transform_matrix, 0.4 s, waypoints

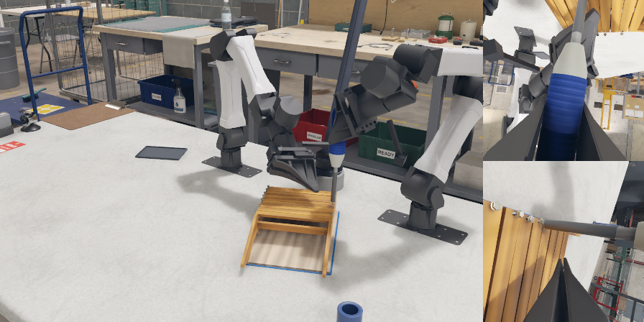R 221 100 105, 53 68 -51, 17 50 85, 3. L 195 135 225, 5 -87 -49, 100 3 5, 37. Camera 1151 657 618, -71 -59 -38, -64 77 -2
right matrix: -0.831 0.174 0.529 0.221 0.537 0.502 0.678 0.100 -0.147 0.847 -0.511 0.105; gripper: 0.003
left matrix: 0.034 0.998 0.048 0.195 0.491 0.025 -0.871 0.135 -0.870 0.053 -0.489 0.225; gripper: 0.037

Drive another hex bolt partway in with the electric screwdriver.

right matrix: -0.830 0.168 0.531 0.222 0.537 0.495 0.683 0.100 -0.148 0.853 -0.501 0.106
left matrix: 0.072 0.996 0.057 0.191 0.467 0.017 -0.884 0.134 -0.881 0.090 -0.464 0.234; gripper: 0.027
